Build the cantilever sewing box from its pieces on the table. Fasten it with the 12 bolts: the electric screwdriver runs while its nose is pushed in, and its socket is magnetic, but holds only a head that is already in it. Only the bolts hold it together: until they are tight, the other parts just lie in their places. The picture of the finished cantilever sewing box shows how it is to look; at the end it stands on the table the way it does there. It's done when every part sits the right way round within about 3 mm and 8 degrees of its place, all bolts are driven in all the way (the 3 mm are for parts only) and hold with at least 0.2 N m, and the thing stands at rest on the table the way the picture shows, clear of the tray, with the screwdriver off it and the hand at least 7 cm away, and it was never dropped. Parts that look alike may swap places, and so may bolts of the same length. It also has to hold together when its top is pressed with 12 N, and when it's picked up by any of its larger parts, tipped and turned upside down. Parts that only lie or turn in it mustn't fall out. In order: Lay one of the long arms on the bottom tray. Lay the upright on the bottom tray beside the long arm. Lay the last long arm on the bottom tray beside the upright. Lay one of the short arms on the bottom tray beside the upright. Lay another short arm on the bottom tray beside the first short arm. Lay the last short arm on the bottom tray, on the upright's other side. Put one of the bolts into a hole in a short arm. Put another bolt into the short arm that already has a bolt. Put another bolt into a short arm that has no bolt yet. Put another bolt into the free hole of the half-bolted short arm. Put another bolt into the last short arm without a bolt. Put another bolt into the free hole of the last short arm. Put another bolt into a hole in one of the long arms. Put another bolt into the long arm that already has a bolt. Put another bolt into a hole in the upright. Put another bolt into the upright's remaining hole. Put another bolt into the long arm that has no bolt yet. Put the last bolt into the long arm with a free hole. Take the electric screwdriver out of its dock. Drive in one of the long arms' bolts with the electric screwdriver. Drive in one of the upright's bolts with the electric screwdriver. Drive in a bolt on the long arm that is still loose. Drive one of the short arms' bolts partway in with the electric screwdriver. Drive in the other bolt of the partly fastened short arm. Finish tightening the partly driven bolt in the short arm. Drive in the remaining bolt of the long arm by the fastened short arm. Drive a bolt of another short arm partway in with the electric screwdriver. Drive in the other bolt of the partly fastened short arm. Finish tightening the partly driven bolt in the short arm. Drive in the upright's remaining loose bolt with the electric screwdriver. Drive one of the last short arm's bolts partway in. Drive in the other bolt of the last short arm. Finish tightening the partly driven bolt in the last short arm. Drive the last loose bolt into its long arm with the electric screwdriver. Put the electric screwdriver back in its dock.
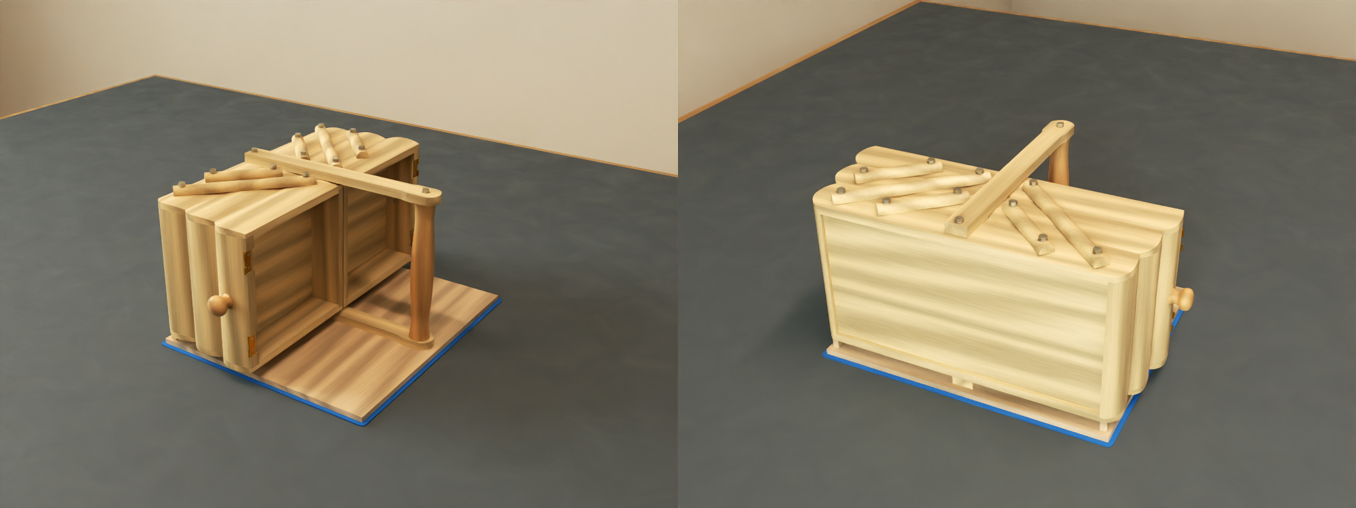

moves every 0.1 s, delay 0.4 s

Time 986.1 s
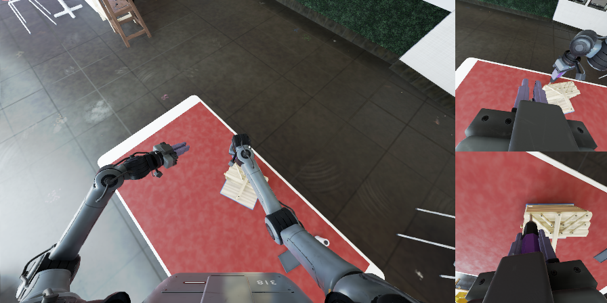C568 R512711322501600499596499472031e544644239 L453658320560552560570500429013e377628212 E500569

R501505498
hold
hold
R501505497
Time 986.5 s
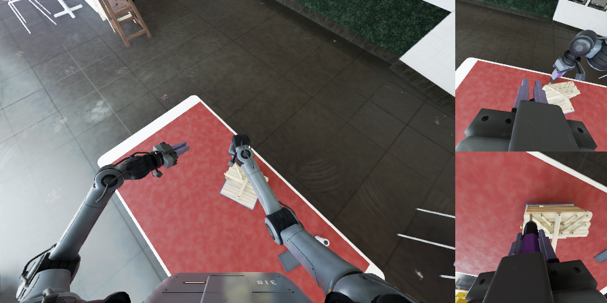C568 R512711322501600499596499473032e544644239 L453658320560552560570500429013e377628212 E500569

hold
hold
hold
hold
hold
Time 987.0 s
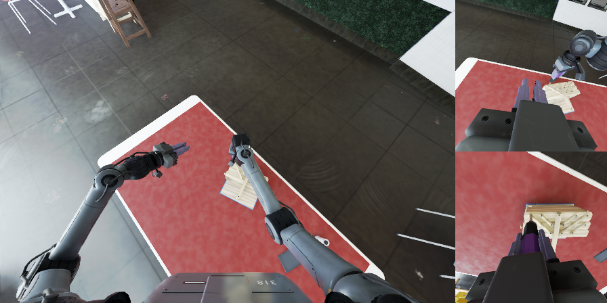C568 R512711322501600499596499472032e544644240 L453658320560552560570500429013e377628212 E500569

hold
hold
hold
hold
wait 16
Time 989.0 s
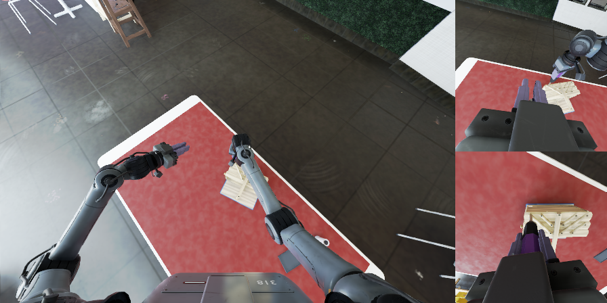C568 R512711322501600499596499472032e544644239 L453658320560552560570500429013e377628212 E500569

hold
hold
hold
hold
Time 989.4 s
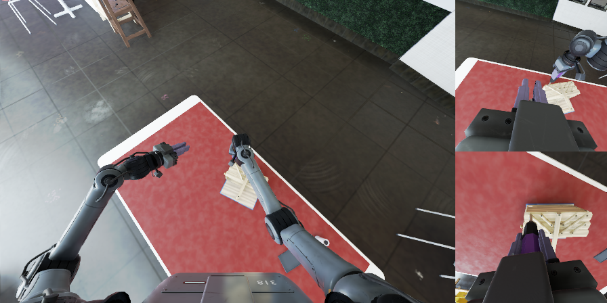C568 R512711322501600499596499472032e544644239 L453658320560552560570500429013e377628212 E500569

hold
hold
hold
hold
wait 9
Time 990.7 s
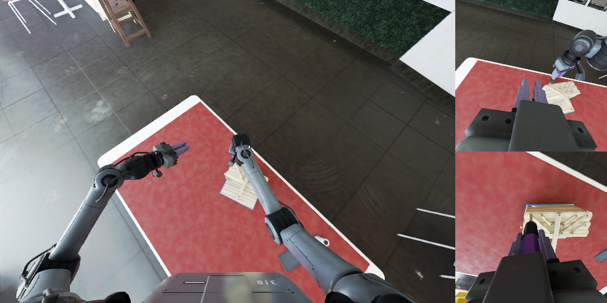C568 R512711322501600499596499472032e544644239 L453658320560552560570500429013e377628212 E500569

hold
hold
hold
hold
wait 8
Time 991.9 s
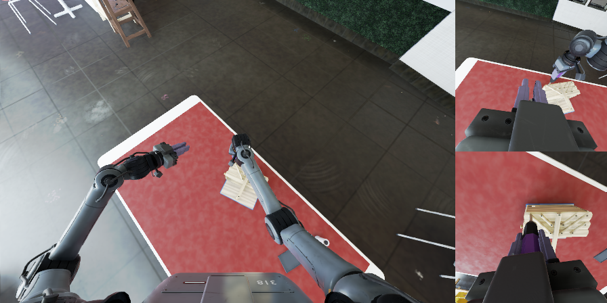C568 R512711322501600499596499472032e544644239 L453658320560552560570500429013e377628212 E500569

hold
hold
hold
hold
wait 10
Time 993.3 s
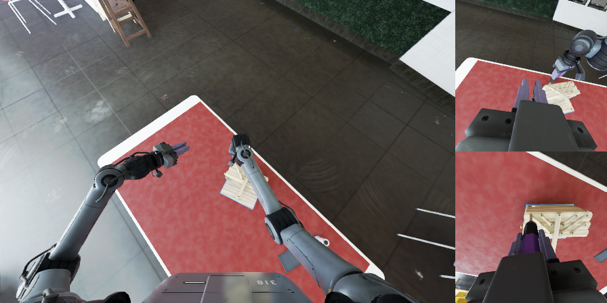C568 R512711322501600499596499472032e544644239 L453658320560552560570500429013e377628212 E500569

hold
hold
hold
hold
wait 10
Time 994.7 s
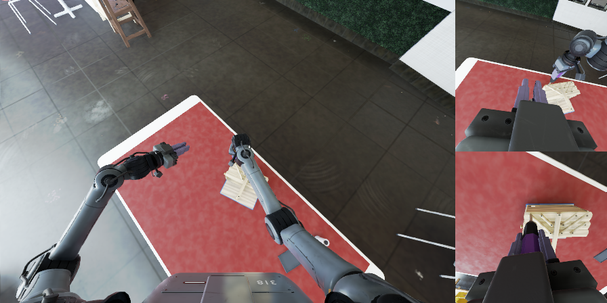C568 R512711322501600499596499472032e544644239 L453658320560552560570500429013e377628212 E500569

hold
hold
hold
hold
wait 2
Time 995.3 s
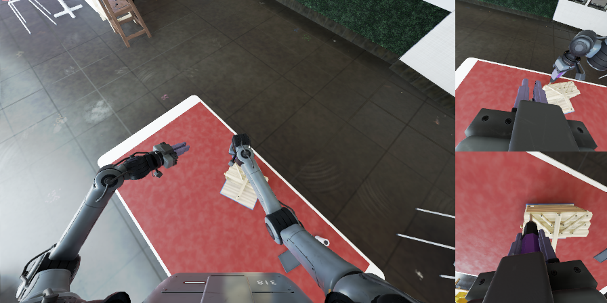C568 R512711322501600499596499472032e544644239 L453658320560552560570500429013e377628212 E500569

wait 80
R501501498
R502497498
R507493497
R512490495
R518490493
R518496494
R514501494
R508503497
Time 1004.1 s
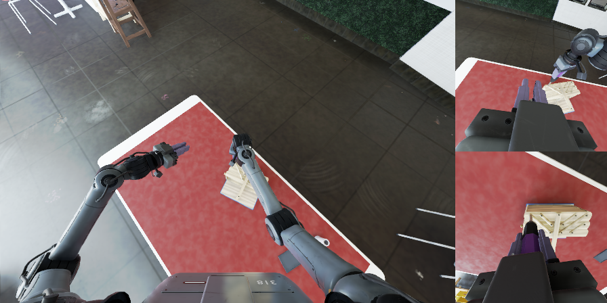C569 R513710319499600500597501474032e547646236 L453659317559552561572500430013e380629207 E500569

R502502499
R500500500
hold
hold
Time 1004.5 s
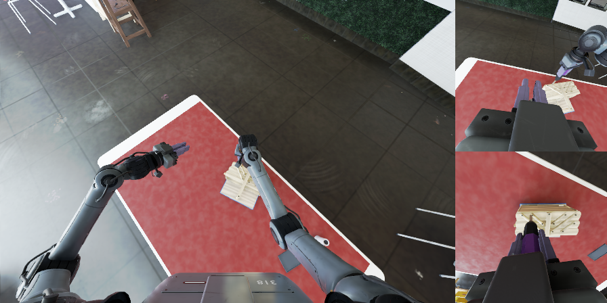C569 R521708316501600498597499474031e551647233 L454659316559552561572500430013e380629207 E500569

hold
hold
hold
hold
R500499500
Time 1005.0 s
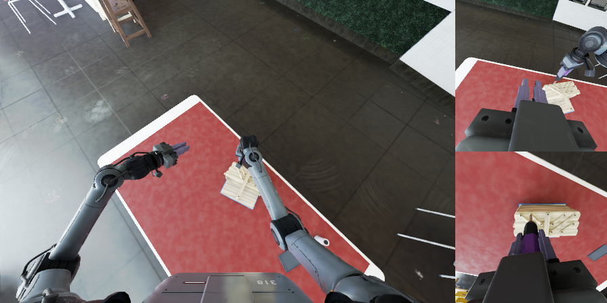C569 R521709316501600499597499474031e551648232 L454659317559552561572500430013e380629207 E500569

R500500499
R501501499
hold
R500500500
R500500499
R500501499
hold
R500500500
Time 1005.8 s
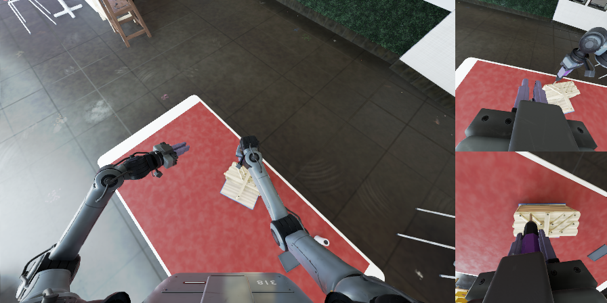C569 R521709316501600499597499474031e551648232 L454659317559552561572500430013e380629207 E500569

R501500499
R501501499
hold
R500501499
hold
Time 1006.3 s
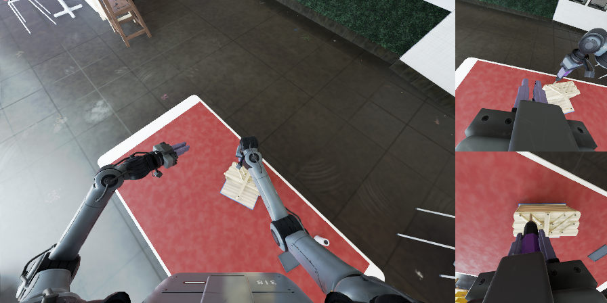C569 R521710316501600499597499474031e551648232 L454659317559552561572500430013e380629207 E500569

hold
hold
hold
hold
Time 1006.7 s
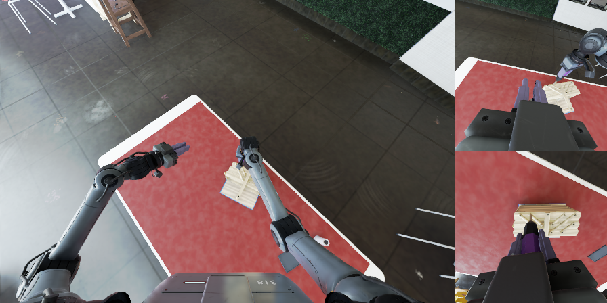C568 R521709318501600499596499472031e549647233 L453658320560552560570500429013e377628212 E500569

hold
hold
hold
hold
hold
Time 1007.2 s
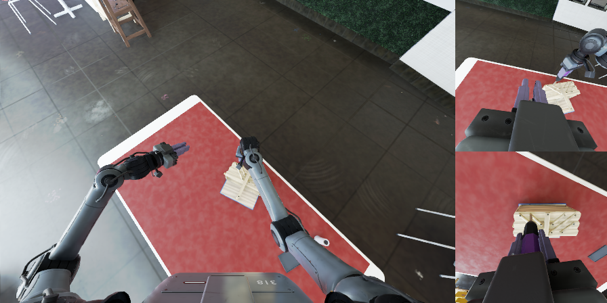C568 R521709318501600499596499472031e549647233 L453658320560552560570500429013e377628212 E500569

R500502499
R501503499
R501503498
R500503498
R500504498
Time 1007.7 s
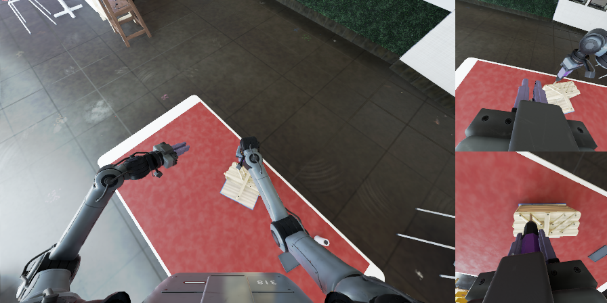C568 R521709318501600499596499472031e549647233 L453658320560552560570500429013e377628212 E500569

R501504498
hold
R501503498
R501504498
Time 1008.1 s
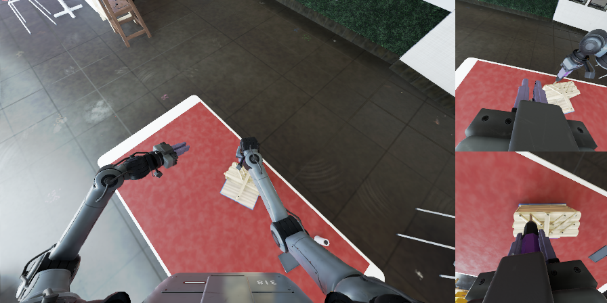C568 R521710318501600499596499472032e549647233 L453658320560552560570500429013e377628212 E500569

hold
R501503498499501499500
R501504498
hold
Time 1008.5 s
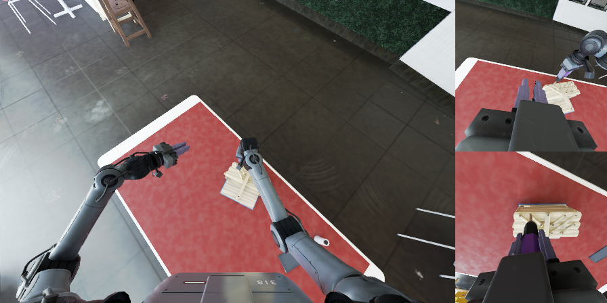C568 R521710318501600500596499473032e549647233 L453658320560552560570500429013e377628212 E500569

hold
R501504497
hold
hold
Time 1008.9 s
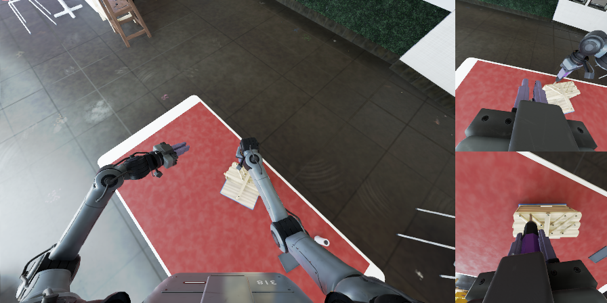C568 R521711318501600499596499473032e549647233 L453658320560552560570500429013e377628212 E500569

hold
hold
hold
R501505498
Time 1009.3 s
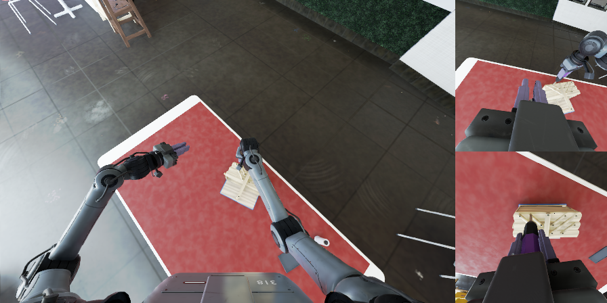C568 R521711318501600500596499473032e549647233 L453658320560552560570500429013e377628212 E500569

hold
R501504498
hold
hold
hold
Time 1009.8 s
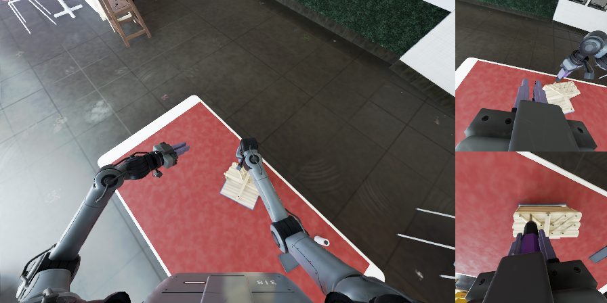C568 R521711318501600500596499473032e549647233 L453658320560552560570500429013e377628212 E500569

hold
hold
hold
hold
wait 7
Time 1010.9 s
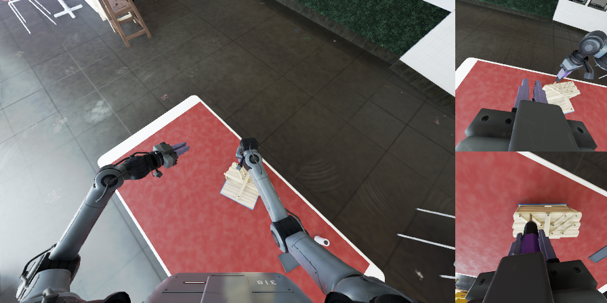C568 R521711318501600499596499472032e549647233 L453658320560552560570500429013e377628212 E500569

hold
hold
hold
hold
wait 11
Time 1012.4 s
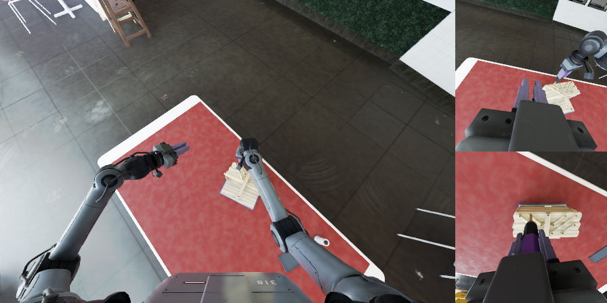C568 R521711318501600499596499472032e549647233 L453658320560552560570500429013e377628212 E500569

hold
hold
hold
hold
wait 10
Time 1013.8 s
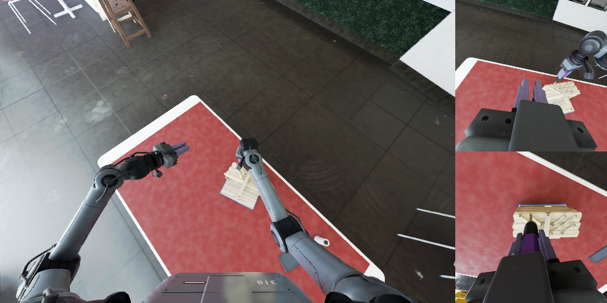C568 R521711318501600499596499472032e549647233 L453658320560552560570500429013e377628212 E500569

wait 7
R501501498
R501496498
R501489499
R500479500
R499472502
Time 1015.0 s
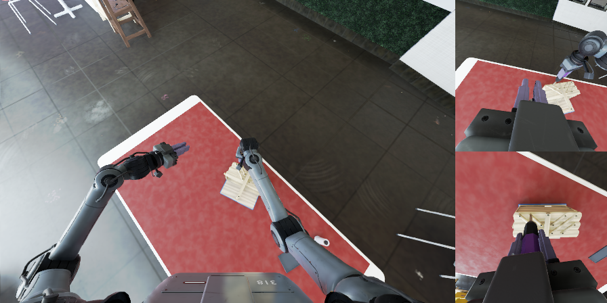C568 R521711318501600499596499472032e549647233 L453658320560552560570500429013e377628212 E500569

R499477504
R499486502
hold
hold
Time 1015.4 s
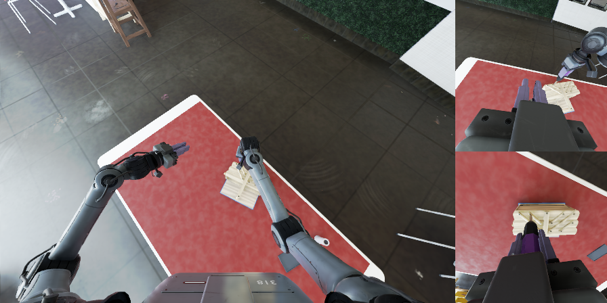C569 R522707315501600499597499474031e552648231 L454659316559552561572500430013e380629207 E500569

R500499501
hold
hold
hold
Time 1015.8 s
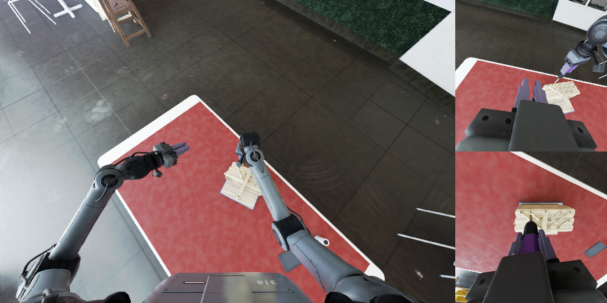C569 R521700315501600499597498474031e553648232 L454659317559552561572500430013e380629207 E500569

B497496492
B493490477
B487483460
B482477447
B479473438
B478472434
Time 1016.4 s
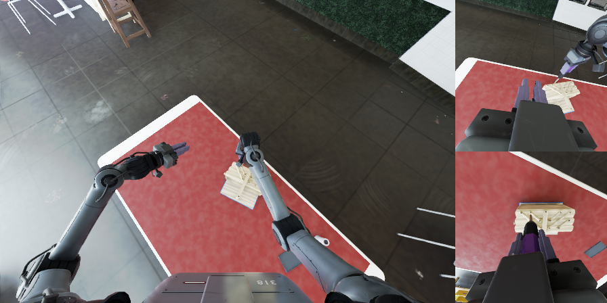C569 R522700315501600499596498474031e553648232 L454659317560552561571500430013e380629207 E500569

B478473436
B480475442
B484479452
B490486467
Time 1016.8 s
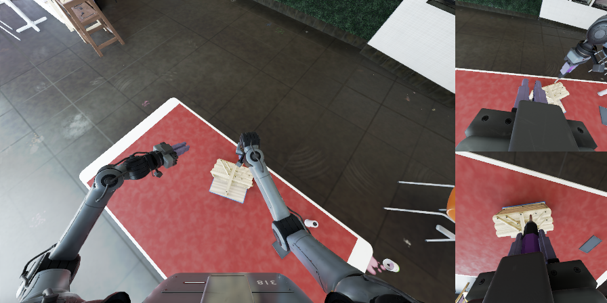C568 R526696312501600499596498470031e554644227 L458654315562552559569500428013e380625208 E500569

B495493484
B498496491
B498491482
B495482465
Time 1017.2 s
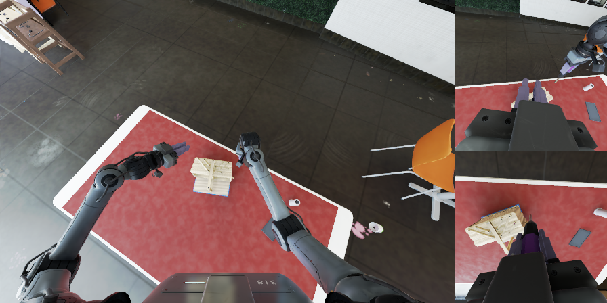C569 R528699314501600499596498472031e557646230 L460657317561552560570500429013e384627208 E500569

B492474449
B489468439
B488465435
B489466435
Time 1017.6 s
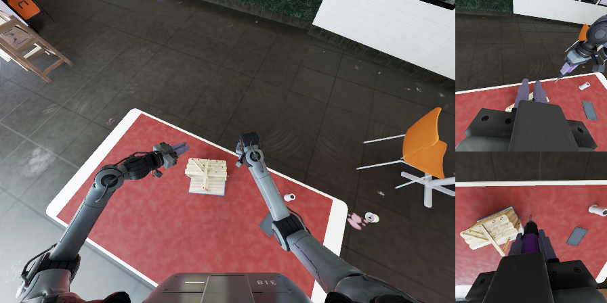C568 R524698318501600499596498472031e555646234 L457657321561552560570500429013e381627213 E500569

B490469440
B491474450
B494481463
B497490480
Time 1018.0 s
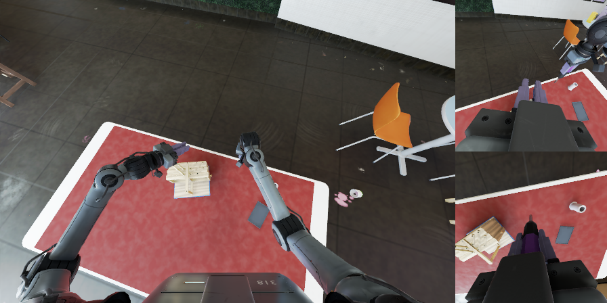C568 R526699318501600499596498471031e554646234 L458657322562552559569500428013e380627214 E500569

hold
hold
hold
hold
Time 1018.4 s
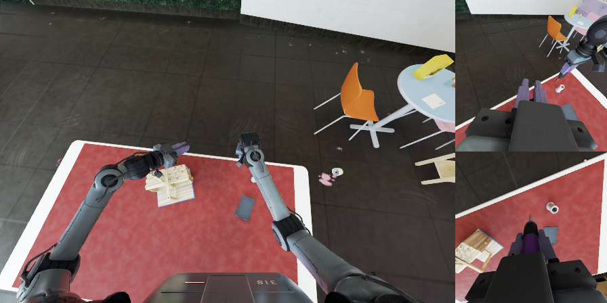C569 R525697317501600499596498472031e554645233 L457656319561552560570500429013e381626211 E500569

hold
hold
hold
hold
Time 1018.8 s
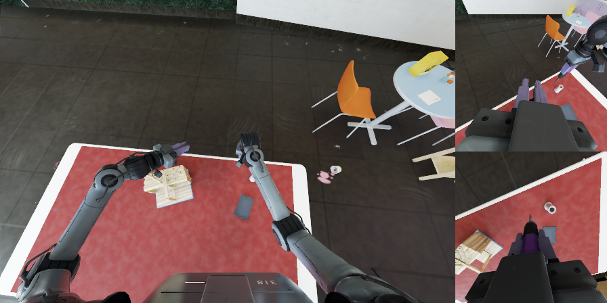C569 R522699319501600499596498474031e553647235 L454658320560552561571500430013e380628211 E500569

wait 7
R503500504500497500500
R507502508500492500500
R514505516500483500500
R522509522500474500500
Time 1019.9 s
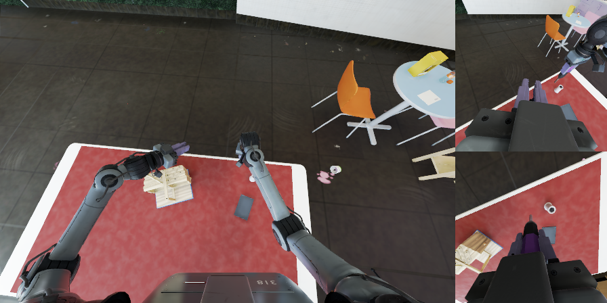C569 R522699319501600499596498474031e553647235 L454658320560552561571500430013e380628211 E500569

R529514520500468500500
R533517510500464500500
R533519493500463500500
R529520477500463500500
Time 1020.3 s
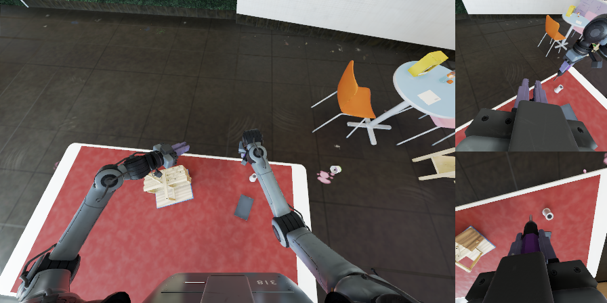C569 R527702324502600499600498493031e553646238 L454658320560552561571500430013e380628211 E500569

R520519465500463500500
R510517459500465500500
R505515464500471500500
R503514473500479500500
